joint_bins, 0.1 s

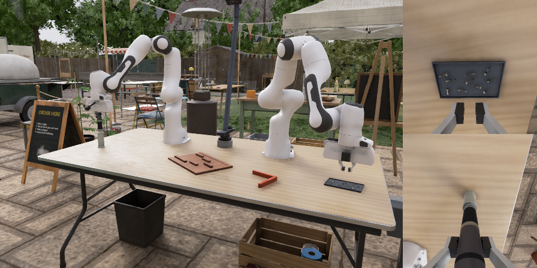R joints -75 -2 28 142 2 40 -48, 379 -707 202, 0 0 -100, -1 -100 0, 30. L joints -27 20 -20 137 17 24 -70, 389 732 79, 0 0 -100, 17 99 0, 16. Camera 1811 738 511, -87 -44 -21, -45 89 0

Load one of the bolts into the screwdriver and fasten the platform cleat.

128 128 128 128 128 128 128 0 131 127 126 129 130 127 140 62
